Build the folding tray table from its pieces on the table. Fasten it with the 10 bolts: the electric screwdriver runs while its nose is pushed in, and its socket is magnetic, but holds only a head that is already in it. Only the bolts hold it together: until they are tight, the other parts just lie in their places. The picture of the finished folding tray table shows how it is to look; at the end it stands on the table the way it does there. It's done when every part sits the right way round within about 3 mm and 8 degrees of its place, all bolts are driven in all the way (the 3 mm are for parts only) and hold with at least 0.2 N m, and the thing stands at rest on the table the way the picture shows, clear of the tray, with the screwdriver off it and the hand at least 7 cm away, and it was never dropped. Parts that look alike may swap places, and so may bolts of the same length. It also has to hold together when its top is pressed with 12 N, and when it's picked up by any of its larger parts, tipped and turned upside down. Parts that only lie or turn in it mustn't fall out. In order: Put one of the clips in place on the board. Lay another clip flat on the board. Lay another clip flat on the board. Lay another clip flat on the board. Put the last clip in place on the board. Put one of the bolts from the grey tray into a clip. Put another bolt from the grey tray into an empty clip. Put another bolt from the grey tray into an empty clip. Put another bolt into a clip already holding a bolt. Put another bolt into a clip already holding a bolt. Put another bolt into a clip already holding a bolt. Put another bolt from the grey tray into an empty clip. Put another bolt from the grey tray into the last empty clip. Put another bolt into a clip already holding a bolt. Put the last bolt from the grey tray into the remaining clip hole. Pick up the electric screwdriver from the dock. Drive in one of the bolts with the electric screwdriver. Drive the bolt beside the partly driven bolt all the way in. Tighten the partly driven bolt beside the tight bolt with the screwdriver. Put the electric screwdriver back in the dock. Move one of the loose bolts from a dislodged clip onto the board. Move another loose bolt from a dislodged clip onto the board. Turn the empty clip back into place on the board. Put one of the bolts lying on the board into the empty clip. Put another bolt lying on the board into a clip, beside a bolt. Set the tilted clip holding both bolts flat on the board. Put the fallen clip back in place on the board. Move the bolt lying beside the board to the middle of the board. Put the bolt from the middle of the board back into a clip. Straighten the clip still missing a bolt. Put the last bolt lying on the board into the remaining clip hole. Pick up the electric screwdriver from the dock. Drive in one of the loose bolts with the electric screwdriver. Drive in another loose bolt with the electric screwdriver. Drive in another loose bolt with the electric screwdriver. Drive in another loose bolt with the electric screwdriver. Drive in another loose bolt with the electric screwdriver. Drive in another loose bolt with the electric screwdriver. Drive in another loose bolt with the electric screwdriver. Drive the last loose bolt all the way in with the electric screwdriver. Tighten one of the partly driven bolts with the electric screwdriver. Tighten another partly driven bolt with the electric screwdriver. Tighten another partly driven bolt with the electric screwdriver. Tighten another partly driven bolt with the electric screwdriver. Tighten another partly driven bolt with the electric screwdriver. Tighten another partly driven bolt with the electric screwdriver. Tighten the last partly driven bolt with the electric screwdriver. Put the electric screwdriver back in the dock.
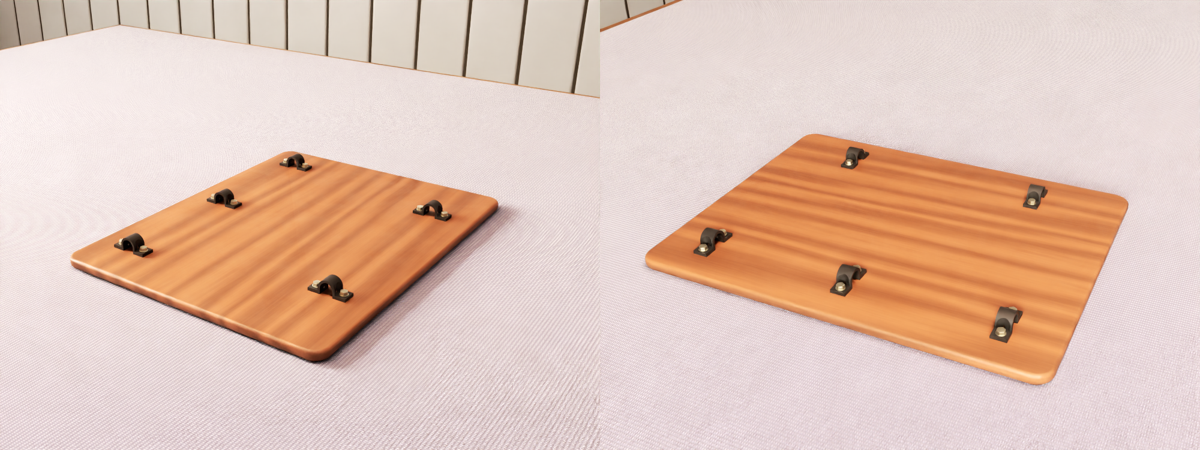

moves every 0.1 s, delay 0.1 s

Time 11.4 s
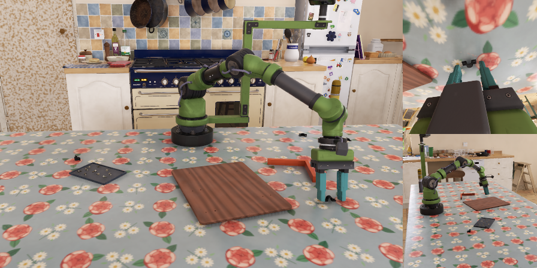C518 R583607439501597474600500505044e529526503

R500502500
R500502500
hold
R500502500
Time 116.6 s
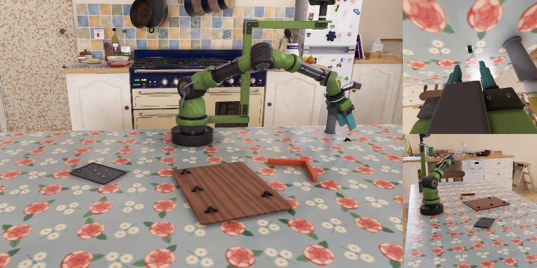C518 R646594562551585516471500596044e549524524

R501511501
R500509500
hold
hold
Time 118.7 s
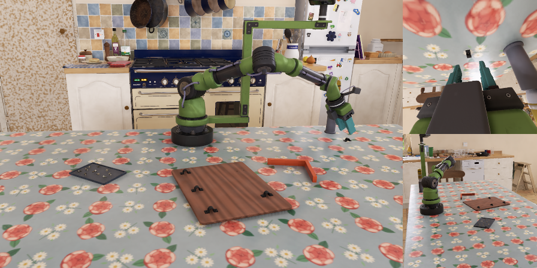C518 R647598563550585516470500595044e550526524

R503505501
R503506501
R502506500
R502505500
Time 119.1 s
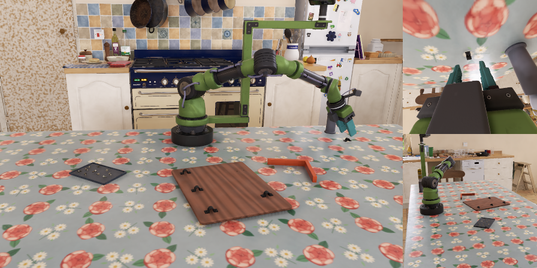C518 R648600563550585516470500595044e551527524

R502505501
R502506501
R502506501
R502505501
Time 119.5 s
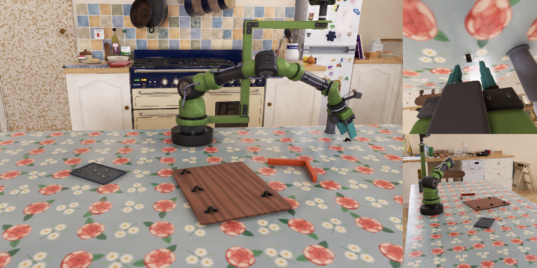C518 R649603563550585516470500595044e552529525

R502505501
R502505500
R501505500
R501505500
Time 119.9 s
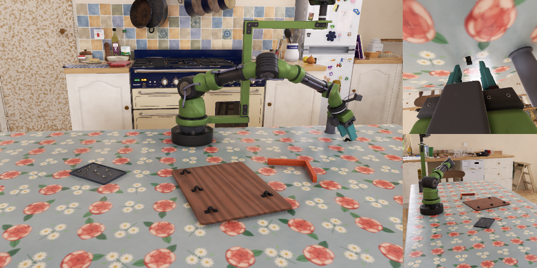C518 R650605564550585516470500595044e553531525

R500504501
R500503500
R500502500
R500502499
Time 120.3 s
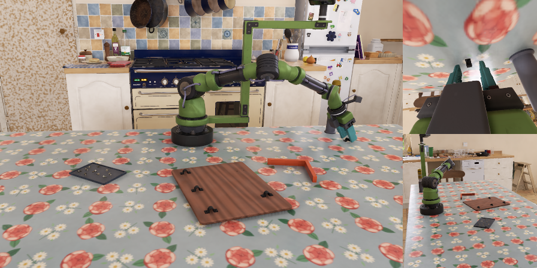C518 R650607564550585516470500595044e553531526

R500502500
hold
R500502500
hold
R500500500
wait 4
R500500500500500500460
R500500500500500500460
R500500500500500500460
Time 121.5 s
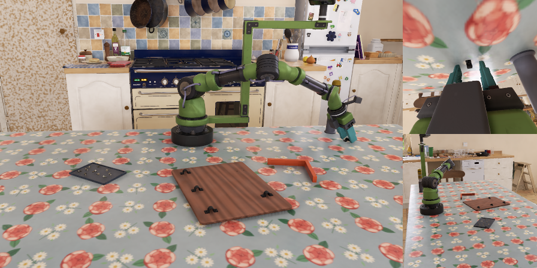C518 R650607564550585516470500595044e554532526

hold
R500500500500500500465
hold
hold
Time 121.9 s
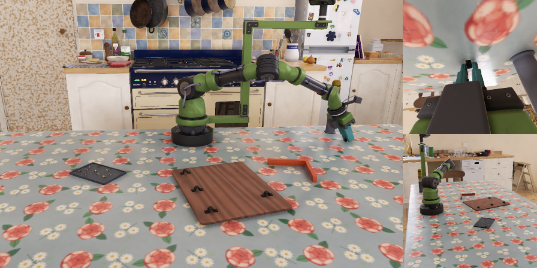C518 R650607564550585516470500595011e554532526

hold
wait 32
R500499500
R500496500
R500490500
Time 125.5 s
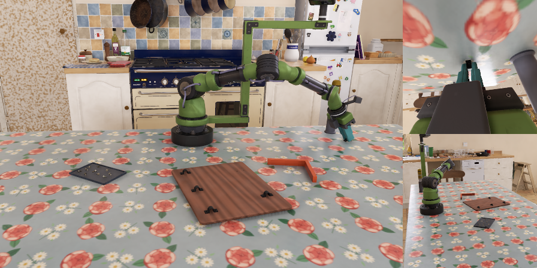C518 R650606564550585516470500595011e553531526

R499480499
R499473497
R499473493500502501500
R497479487501506502500
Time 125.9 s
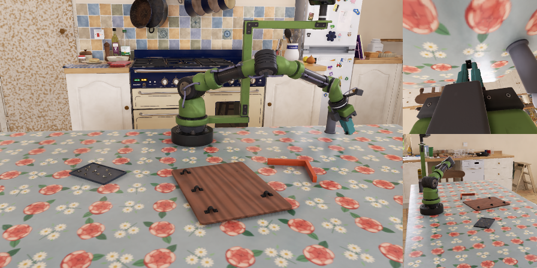C518 R649598563550585516470500595011e552528525

R493488476501511502500
R488496465501515503500
R483500456501518505500
R479500450501521506500
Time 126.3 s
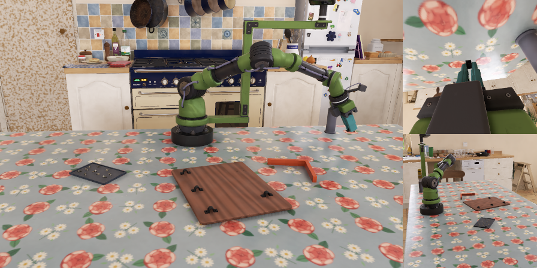C518 R644594549549587507491497600011e546520522

R476499449501523505500
R474498451502524505500
R471499451502524505500
R469500452501524505500
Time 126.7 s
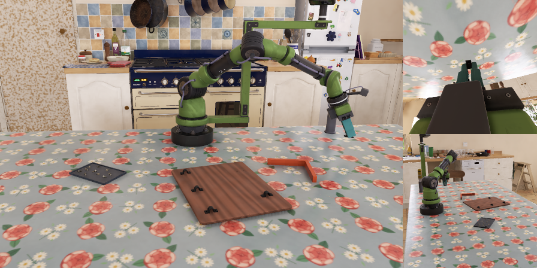C518 R635593530543590495522495598011e539514520

R467502453501525504500
R465502454501525504500
R464502455501526504500
R463501458501526504500
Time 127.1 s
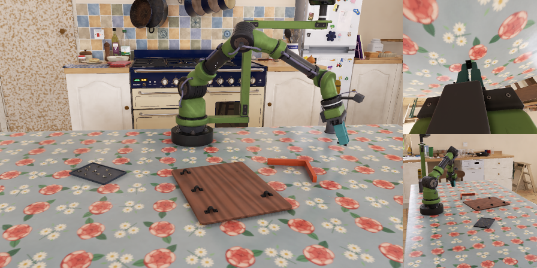C518 R618594508532593481560496580011e530505519

R460501461501526503500
R458501462500527503500
R456500464500527503500
R455499465500527503500
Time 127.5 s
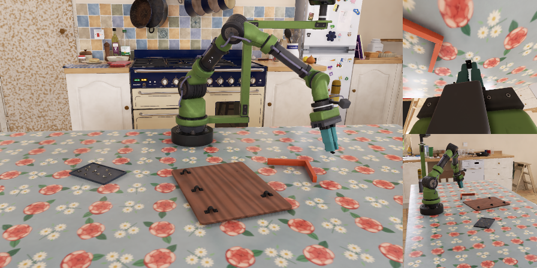C518 R600594492519594472586498551011e523500520

R453499468499528503500
R451500471499529503500
R449501474499529503500
R448501476499529503500e488493502
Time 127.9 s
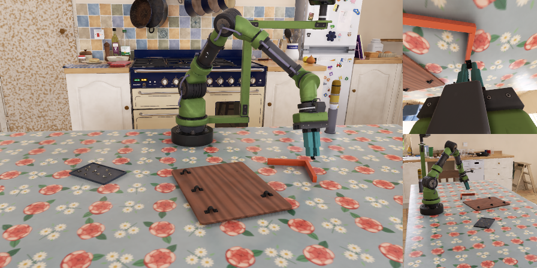C518 R579594480502594466599502511011e518495523

R447500479498529502500
R446500481497530502500
R444499483497531503500
R443498486497531503500
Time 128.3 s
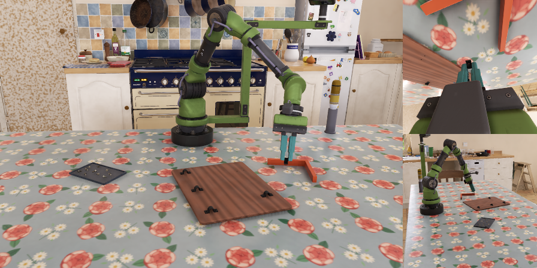C518 R555594472484593466594504467011e514492525

R442499490496531503500
R442500494495531504500
R443499498495532504500
R444498501495532504500
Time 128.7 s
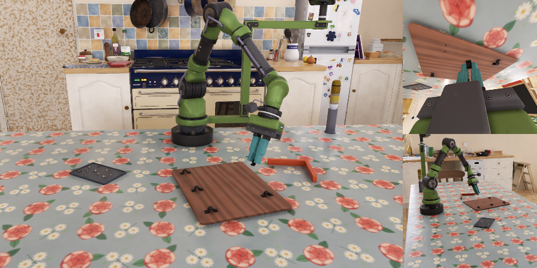C518 R531593469465589472569504428011e511490527

R448499503495530504500
R455500504495527504500
R467502505496520503500
R479507505497513503500
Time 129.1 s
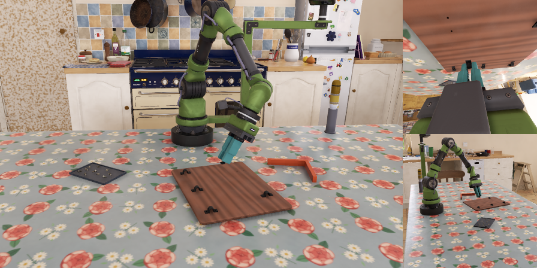C518 R513593471452586481539501408011e509489528

R489517503498507502500
R496523501
R499520501
R500512500
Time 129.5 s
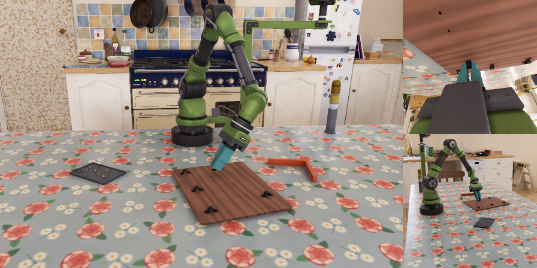C518 R509600472449584484530500405011e511491524

R500505500
hold
hold
R501500500
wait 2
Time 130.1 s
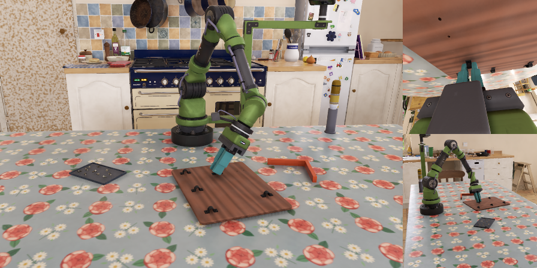C518 R509603472449585483531500405011e512493523

R500501500
R500503500
R500503500
R500502500
R500502500
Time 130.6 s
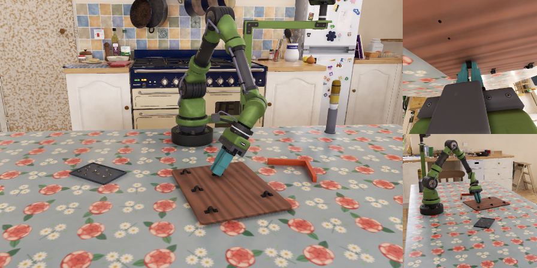C518 R509604472449585483531500405011e513493522

R500502500
R500502500
R500502500
R500502500
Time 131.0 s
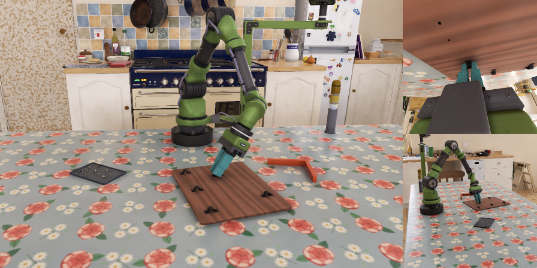C518 R509604472449585483531500405011e513494522

R500502500
R500502500
R500503500500500500533
hold
R500500500
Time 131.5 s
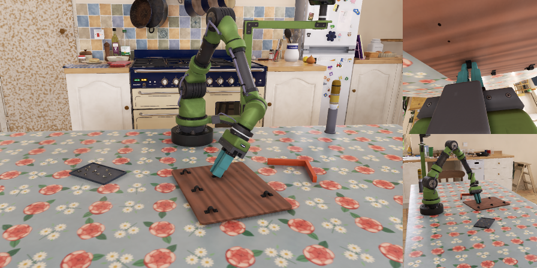C518 R509605472449584483531500405012e513494522

hold
hold
hold
hold
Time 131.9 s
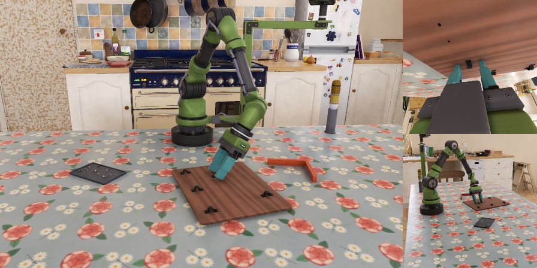C518 R509605472449585483531500405044e513494522

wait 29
R500497500
R500493500
R500485500
R500475500
R499474500504497502500
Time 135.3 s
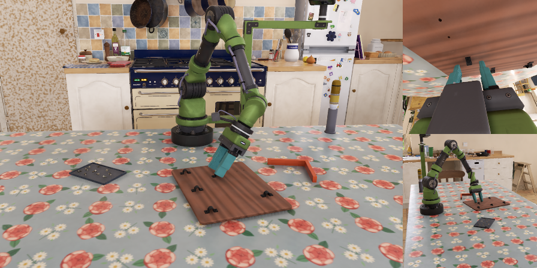C518 R509602472449585483531500405044e512492523

R498481501508494504500
R497489502515490506500
R497495504522484507500
R498499505528477505500e491508482
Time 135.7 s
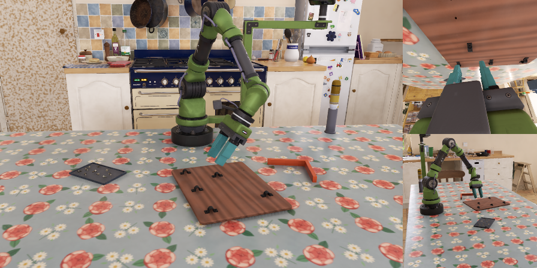C518 R508593473446583491541517411044e509491524

R497501505531473501500e477509477
R498501504531470496500e468507479
R499501504528468490500e464504486
R501501503523466484500
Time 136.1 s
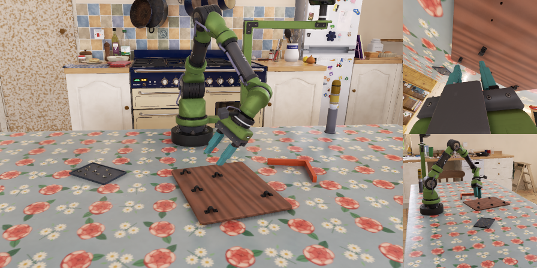C518 R507593475446584505568546443044e501493518

R501502503518465479500
R503502502512466475500e461492511
R503502501506467473500
R504501500501472476500e459497514
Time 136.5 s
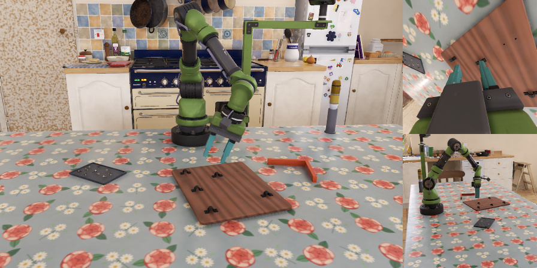C518 R508594476474596506597526502044e481491521

R504501499499478481500e459503509
R502503500498486487500e466507502
R501506500499493492500
R501507500499497496500
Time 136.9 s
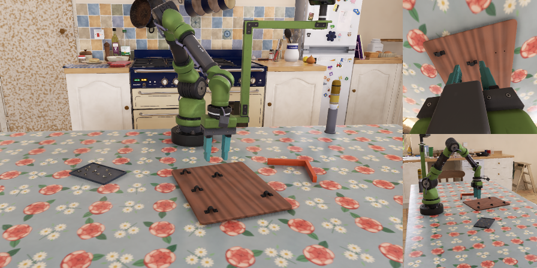C518 R509595476498600500596502529044e468492523

R500507500
R499505500
hold
hold
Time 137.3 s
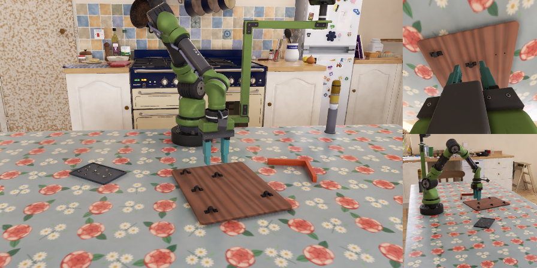C518 R509597476500600499595500531044e467493522

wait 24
R501501500
R501503499
R501505498
R501505498
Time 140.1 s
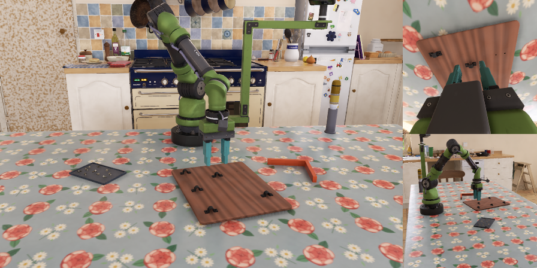C518 R510598476500600500595500531044e467494521

R501505498
R501505497
R501505497
R501505498
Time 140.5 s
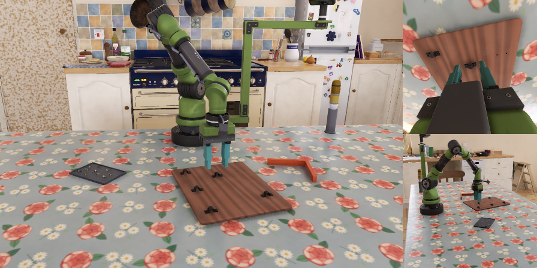C518 R510600475500600500595500531044e467495519

R501506499
R501506498
R501505498
R500505499
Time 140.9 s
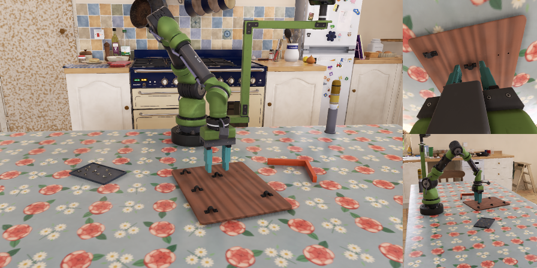C518 R510603474500600500595500531044e467497517

R500506499
R501506499500499500500
R501505499
R500504499
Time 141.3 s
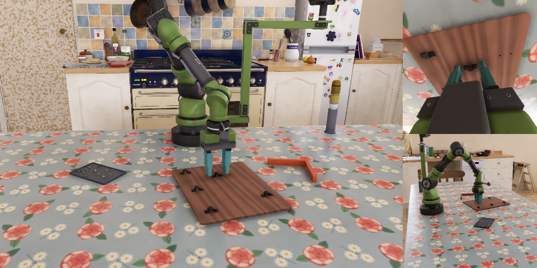C518 R511605474500600500595500531044e468498516

hold
R500502500
hold
R500502501
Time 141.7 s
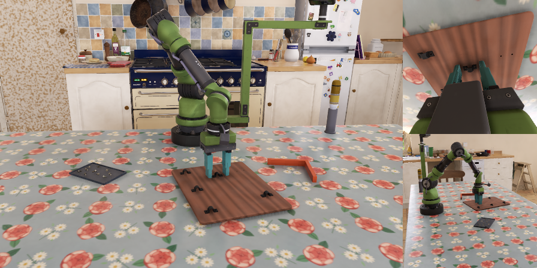C518 R511606473500600499595500532044e468499515

R500502500
R500502500
R500502500
hold
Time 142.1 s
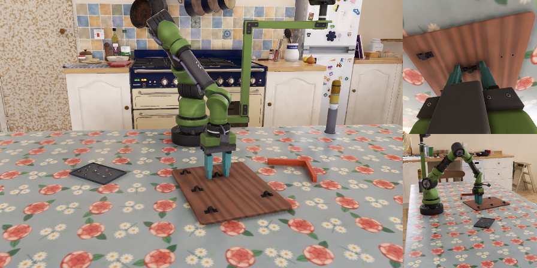C518 R511607473500600500595500532044e468499515

R500500500500500500478
hold
hold
hold
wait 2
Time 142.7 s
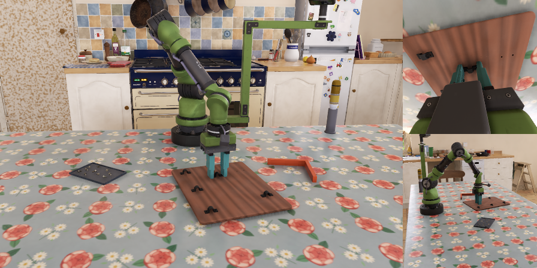C518 R511607473500600500595500532032e468499515

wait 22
R500498500
R500495500
R501488499
R501478499
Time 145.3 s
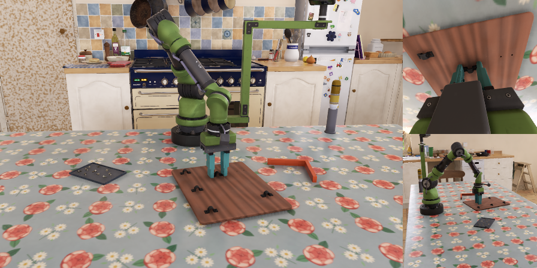C518 R511605474500600500595500532032e468498516

R505474502e498490513
R512476507e498494510
R522484514e500498503
R532492521501501500500e507499498
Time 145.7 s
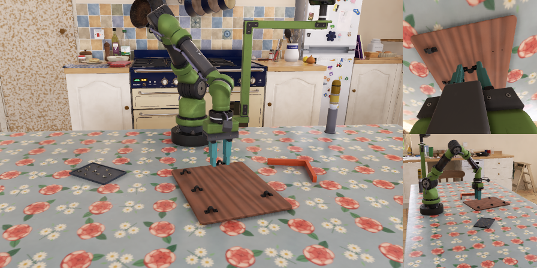C518 R514595475500600499595500532032e467495520

R534501524
R528508522
R518515515
R509521507
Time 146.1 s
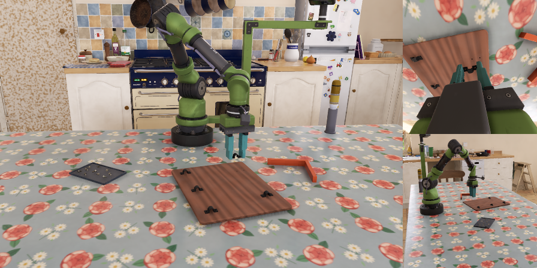C518 R526596483500600500595500531032e473494519

R503521502
R501515501
R501507500
hold
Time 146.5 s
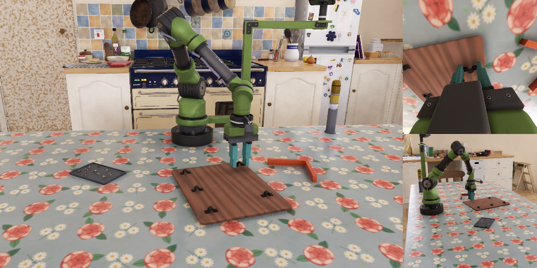C518 R529603485500600500595500531032e475497514

hold
hold
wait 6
R500501500
R500503498
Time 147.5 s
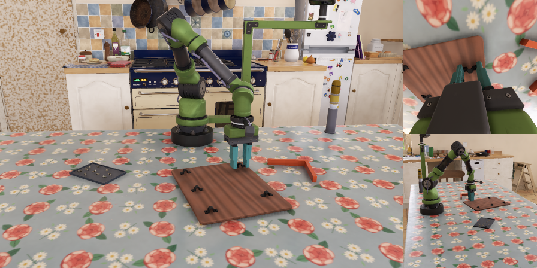C518 R529604485500600500595500531032e475497514

R501504497
R501504497
R501504498
R500503499
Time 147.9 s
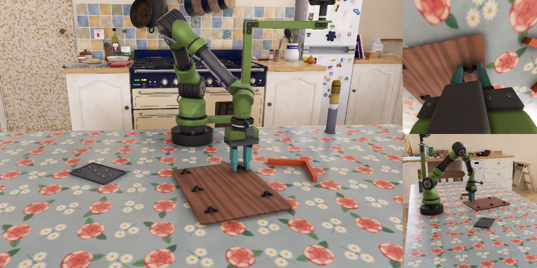C518 R529606484500600500595500531032e476499512

R500502500
R500502500
R500502500
R500502500
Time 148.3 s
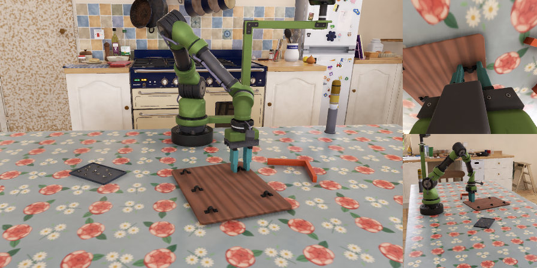C518 R529607484500600500595500531032e476499512

R500502500
R500503500
R500500500
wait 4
R500500500500500500514
R500500500500500500512
hold
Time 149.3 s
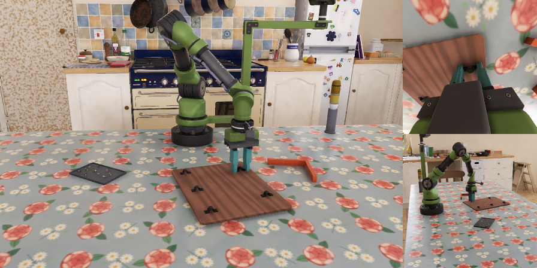C518 R529607484500600500595500531032e476499512

hold
hold
hold
hold
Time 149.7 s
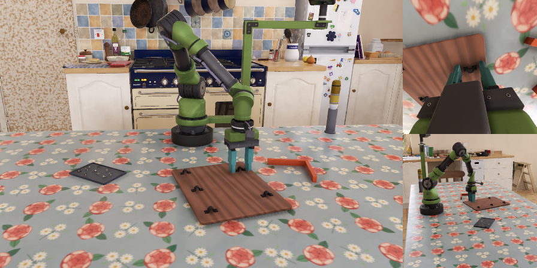C518 R529607484500600500595500531044e476499512

hold
hold
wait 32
R500499500500500500469
R500496500
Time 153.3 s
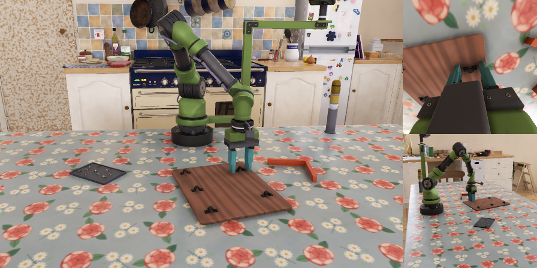C518 R529606484500600500595500531044e476499512

R500490499
R500479499
R499472499499499500500
R496475495496495498500
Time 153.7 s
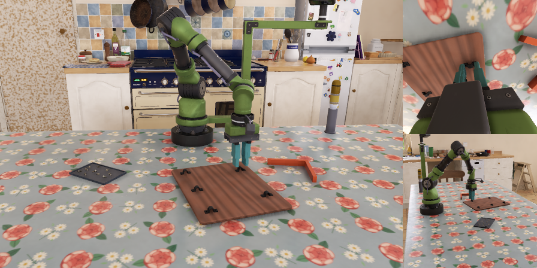C518 R529599484500600499595500531013e475495516

R492482490492490497500
R485490482486483496500
R477496476481477497500
R469499470476471501500e475496520
